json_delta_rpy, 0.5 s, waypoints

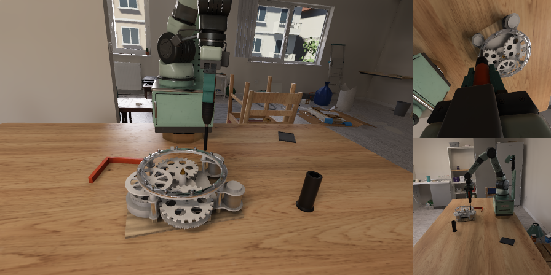R 374 46 1036, 0 0 -100, 99 -16 0, 33. Camera 930 -52 1158, -90 16 -40, 15 99 6

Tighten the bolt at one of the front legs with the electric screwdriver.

{"arm": {"position": {"x": -0.4, "y": -1.6, "z": -4.3}, "rotation": {"roll": 0.1, "pitch": 0.1, "yaw": -0.4}, "grip": 0.00}}
